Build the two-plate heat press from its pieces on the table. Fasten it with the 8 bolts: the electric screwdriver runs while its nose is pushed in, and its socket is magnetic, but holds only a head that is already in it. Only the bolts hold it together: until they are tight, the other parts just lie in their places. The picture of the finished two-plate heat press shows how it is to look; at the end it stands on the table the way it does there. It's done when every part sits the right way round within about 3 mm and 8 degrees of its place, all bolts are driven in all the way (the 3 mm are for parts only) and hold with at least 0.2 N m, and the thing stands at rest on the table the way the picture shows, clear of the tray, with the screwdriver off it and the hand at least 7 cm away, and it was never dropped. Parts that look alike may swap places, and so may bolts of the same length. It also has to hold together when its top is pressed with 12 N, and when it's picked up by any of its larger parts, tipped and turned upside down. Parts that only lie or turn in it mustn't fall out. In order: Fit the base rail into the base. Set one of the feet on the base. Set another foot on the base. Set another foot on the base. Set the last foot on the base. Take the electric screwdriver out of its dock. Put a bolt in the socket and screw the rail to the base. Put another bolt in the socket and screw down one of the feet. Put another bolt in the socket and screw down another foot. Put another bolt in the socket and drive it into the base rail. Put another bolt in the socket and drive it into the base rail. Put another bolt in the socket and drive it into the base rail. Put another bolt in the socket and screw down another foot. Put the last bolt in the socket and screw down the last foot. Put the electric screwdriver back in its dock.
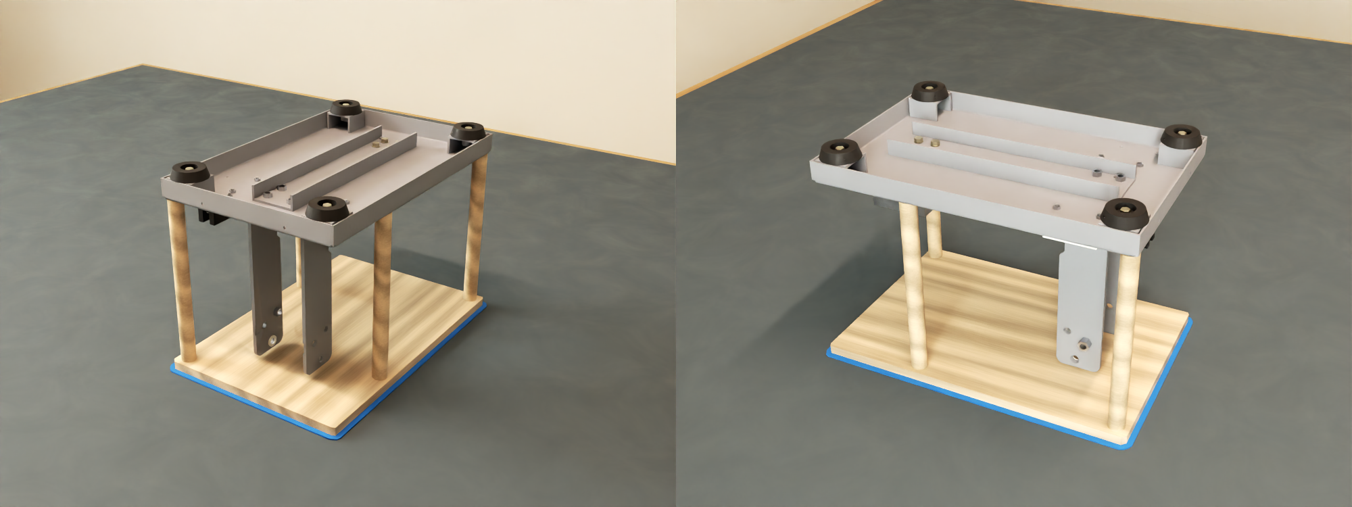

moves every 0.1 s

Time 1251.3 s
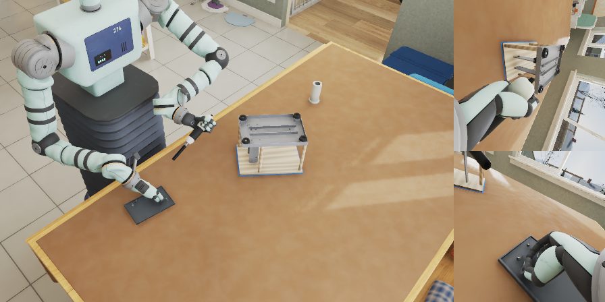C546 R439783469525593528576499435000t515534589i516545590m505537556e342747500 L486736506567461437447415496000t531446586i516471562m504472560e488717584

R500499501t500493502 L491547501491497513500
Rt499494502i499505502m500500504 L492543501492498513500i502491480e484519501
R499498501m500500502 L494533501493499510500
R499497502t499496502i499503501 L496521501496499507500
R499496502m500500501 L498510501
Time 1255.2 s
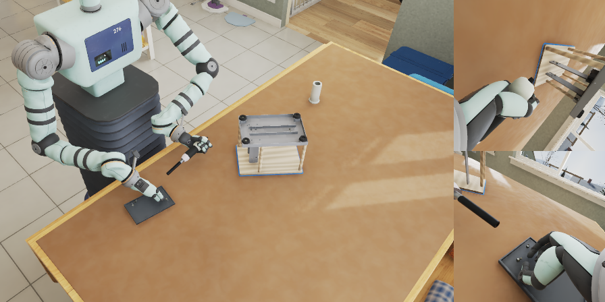C546 R439781469525593528576499435003t514527591i515551592m505536562e342748500 L483758507576466445464407508000t531446586i516471562m505472560e479727585

hold
hold
hold
hold
hold
Lm500489487
hold
hold
hold
hold
Lm500489487
hold
hold
hold
hold
hold
hold
hold
hold
hold
hold
hold
Li502491480
Lm499489486
hold
hold
hold
hold
Lm501488487
hold
hold
hold
hold
hold
hold
hold
hold
hold
hold
hold
hold
hold
hold
hold
hold
hold
hold
Li501491480
hold
hold
hold
hold
hold
hold
Lm500488487
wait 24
L499499498
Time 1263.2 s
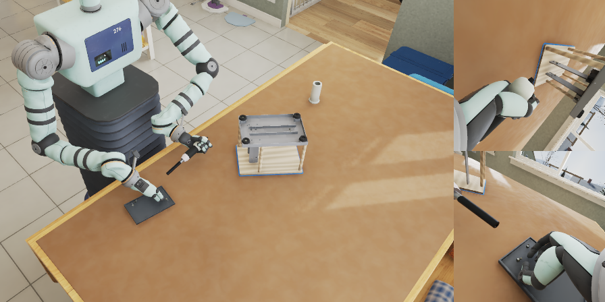C546 R439781469525593528576499435003t514527591i515551592m505536562e342748500 L483759507576466445464407508000t531446586i516471562m505472560e479727585

L497501494
L494502489i502491480e493500488
L493504485
L493505484
L494504488500500501500
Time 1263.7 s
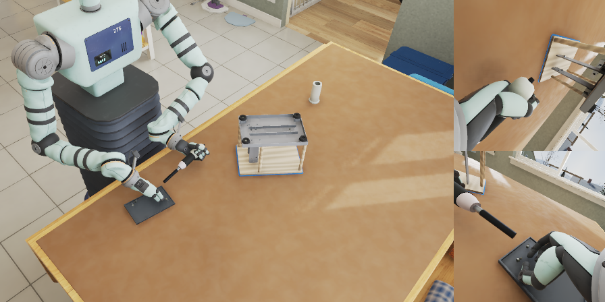C546 R439782469525593528576499435003t514528591i515551592m505536562e342747500 L480762499576466445464407508000t531446586i517471562m505472560e474728579

L496501493
hold
hold
L500498501
hold
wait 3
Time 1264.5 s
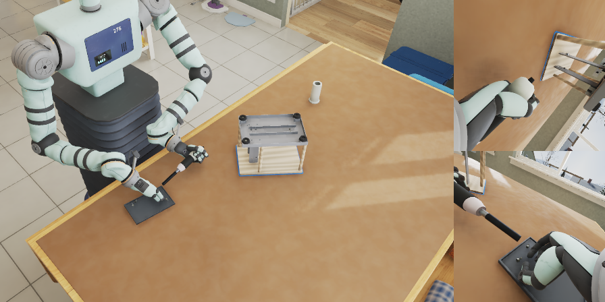C546 R439782469525593528576499435003t514527591i515551592m505536562e342748500 L480762498576466445464407508000t531446586i516471562m505472560e473729577

hold
hold
hold
hold
hold
hold
hold
hold
hold
Li501491480
hold
hold
hold
hold
hold
hold
hold
hold
hold
hold
hold
hold
hold
Lm500488488
hold
hold
hold
hold
hold
hold
Lm500489487
hold
hold
hold
hold
hold
hold
hold
hold
hold
hold
Li502491480
hold
hold
hold
Lm500489486
hold
hold
hold
hold
hold
hold
hold
hold
hold
hold
Lm501488487
hold
hold
hold
hold
hold
hold
hold
Li501491480
Lm500488487
hold
hold
hold
hold
hold
Lm499489487
hold
hold
hold
hold
hold
Lm501488487
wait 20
Li502491480
hold
hold
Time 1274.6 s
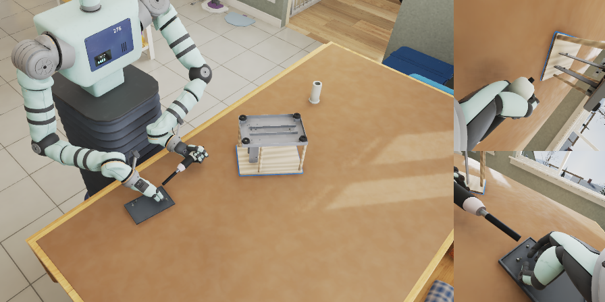C546 R439782469525593528576499435003t514528591i515551592m505536562e342748500 L480762498576466445464407508000t531446586i517471562m505472560e473729577

hold
hold
hold
hold
hold
hold
hold
Lm500488487
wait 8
L502496504
L506493508
L512489515i501491480e516493511
R500497501 L516485520
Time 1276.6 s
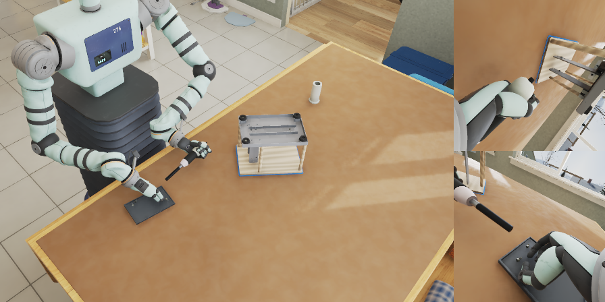C546 R439782469525593528576499435003t514527591i515551592m505536562e342748500 L483759502576466445464407507000t531446586i516471561m505472560e477727580

R500494501 L517484521
R499490500 L516485520e518490518
R498484499 L512488515
R498481498 L507492509
R498484498 L503495504m499488487
